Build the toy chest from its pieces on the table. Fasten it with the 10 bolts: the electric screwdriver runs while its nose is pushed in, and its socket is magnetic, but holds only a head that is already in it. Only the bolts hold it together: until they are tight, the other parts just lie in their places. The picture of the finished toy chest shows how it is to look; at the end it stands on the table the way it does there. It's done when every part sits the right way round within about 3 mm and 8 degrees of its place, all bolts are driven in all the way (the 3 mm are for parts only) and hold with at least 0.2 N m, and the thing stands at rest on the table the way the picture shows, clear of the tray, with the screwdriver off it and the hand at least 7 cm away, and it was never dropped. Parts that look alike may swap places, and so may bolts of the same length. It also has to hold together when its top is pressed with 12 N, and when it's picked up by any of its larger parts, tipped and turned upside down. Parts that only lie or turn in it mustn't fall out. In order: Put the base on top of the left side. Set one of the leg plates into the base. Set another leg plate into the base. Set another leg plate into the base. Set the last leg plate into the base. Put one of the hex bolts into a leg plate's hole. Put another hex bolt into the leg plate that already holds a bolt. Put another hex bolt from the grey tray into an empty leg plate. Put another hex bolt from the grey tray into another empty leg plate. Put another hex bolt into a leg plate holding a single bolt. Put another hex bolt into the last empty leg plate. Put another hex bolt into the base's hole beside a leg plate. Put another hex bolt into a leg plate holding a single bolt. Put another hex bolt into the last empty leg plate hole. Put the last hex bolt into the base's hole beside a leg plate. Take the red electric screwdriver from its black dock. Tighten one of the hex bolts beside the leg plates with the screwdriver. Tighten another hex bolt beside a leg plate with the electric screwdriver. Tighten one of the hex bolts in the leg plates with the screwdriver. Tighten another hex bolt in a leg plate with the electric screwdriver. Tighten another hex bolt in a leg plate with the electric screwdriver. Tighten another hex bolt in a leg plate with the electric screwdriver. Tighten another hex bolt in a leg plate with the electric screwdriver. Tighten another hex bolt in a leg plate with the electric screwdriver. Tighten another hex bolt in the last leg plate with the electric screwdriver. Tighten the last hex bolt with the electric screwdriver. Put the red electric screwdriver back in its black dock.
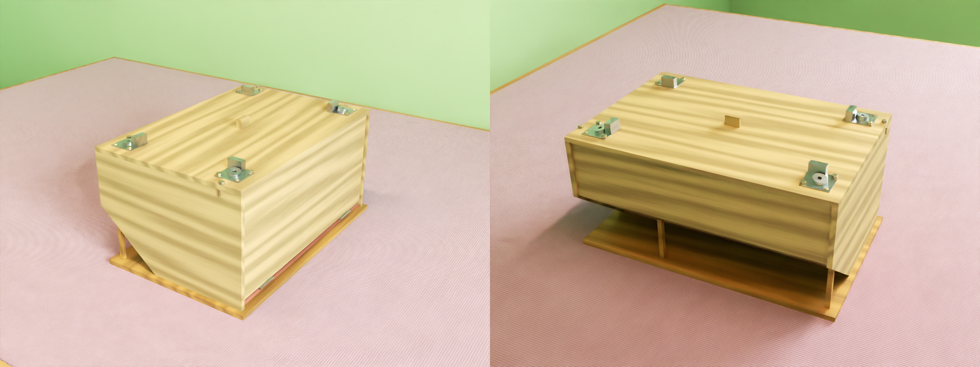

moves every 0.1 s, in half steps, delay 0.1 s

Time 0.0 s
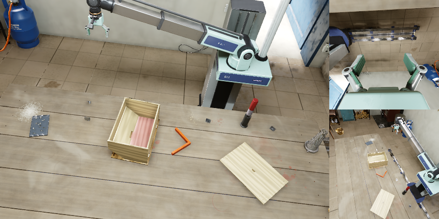C549 R423749595501600503401500510096e445699597

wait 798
R500494500
R500482500
R500466500
R500450500
R500438500e500436500
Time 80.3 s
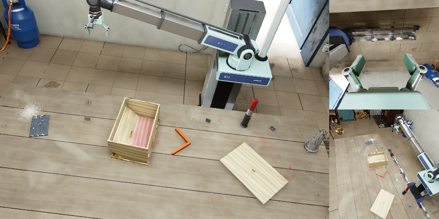C549 R423746595501600503401500510096e445695597

R500426500e500424500
R500420500e502414499
R500416500e503408500
R500414500e503406500
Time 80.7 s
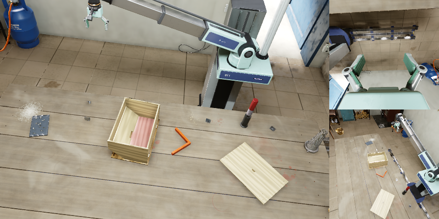C549 R423735595501600503401500510096e445686597

R500412500e503406500
R500416500e503408500
R500426500e503416500
R500436500e503426500
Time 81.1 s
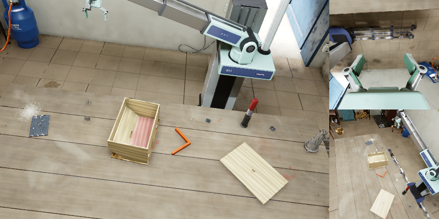C549 R423720595500600503401500510096e445671597

R500448500e503438500
R500462500e503452500
R500480500e503468500
Re503482500
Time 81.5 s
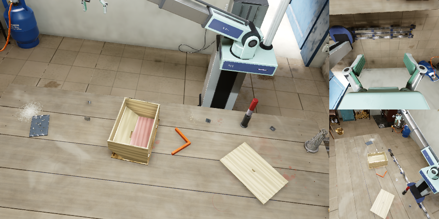C549 R423710595500600503401500510096e445661597

Re503490500
Re503488500
Re502488499
Re502490499
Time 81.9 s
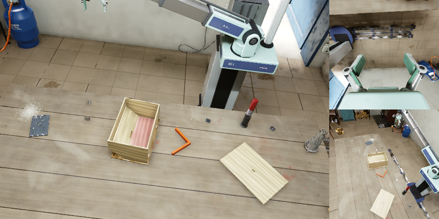C549 R423710595501600503401500510096e445660597

Re502490499
Re502490499
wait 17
R502494499
R508480494
R524470483500500500484
R555478460500498500500
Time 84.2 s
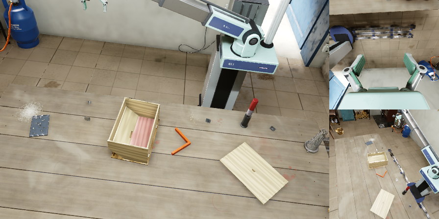C549 R424709595501600503401500510096e445659597

R585496440500496500465
R604512426500494500500
R612520423500492500482
R612526423500490500500
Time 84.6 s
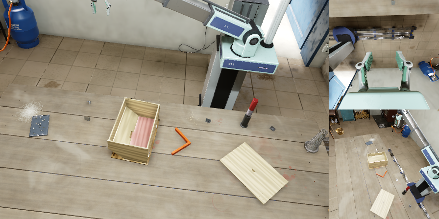C549 R435707586500600503400500508061e456658590

R610530424500490500481
R610532424500490500500
R609534422499490498500
R610534424499490498500
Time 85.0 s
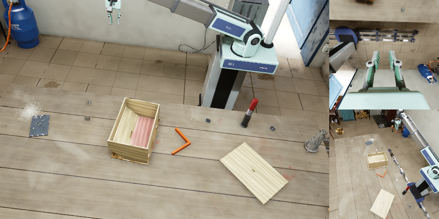C549 R454711573500600503400500503024e475663578

R610536424499490498500
R612536423500490500500
R612536420500490500500
R609536419500490500500
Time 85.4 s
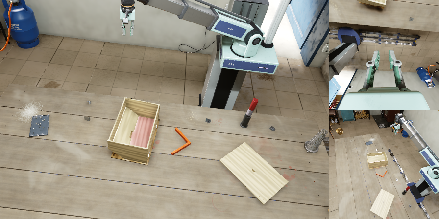C549 R475718558500600503400500496025e497670564

R608536420499488498500
R608538420499488498500
R609540422499490498500
R610540424500490500500
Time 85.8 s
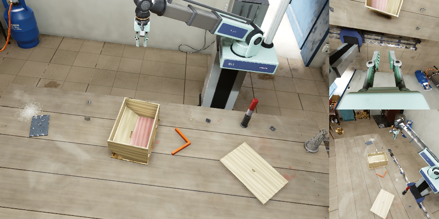C549 R491723546500600503400500490025e510675555

R610540426500490500500
R607542426500490500500
R605544427499490498500
R606546424499490498500
